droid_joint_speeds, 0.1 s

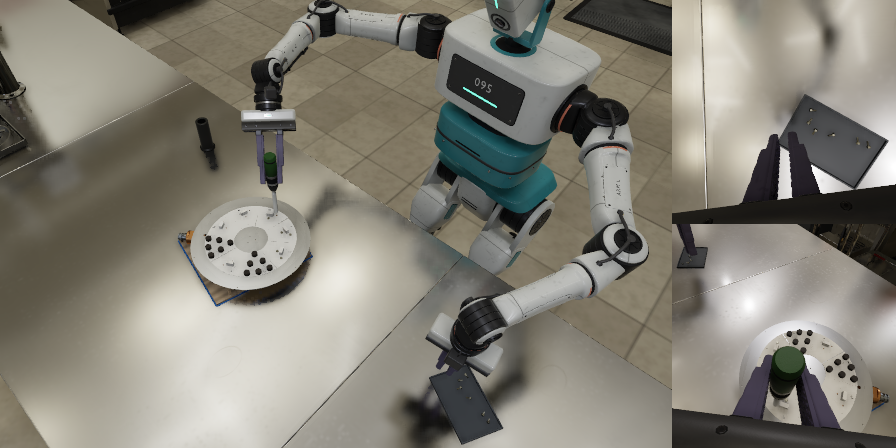R joints 87 63 -88 91 -68 50 -34, 590 -240 194, 42 57 -71, 80 -59 0, 30. L joints 76 42 -76 60 -93 91 -147, 559 337 64, -8 -13 -99, -29 95 -10, 12. Torso joints 323. Base. Camera 1028 515 1025, -43 -49 -76, -77 64 1

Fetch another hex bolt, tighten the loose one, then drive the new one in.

[0.00, 0.00, 0.00, 0.00, 0.00, 0.00, 0.00, 1.00, -0.06, 0.32, -0.09, 0.43, -0.28, -0.23, -0.25, 0.90, 0.000, 0.000, 0.000, 0.00]
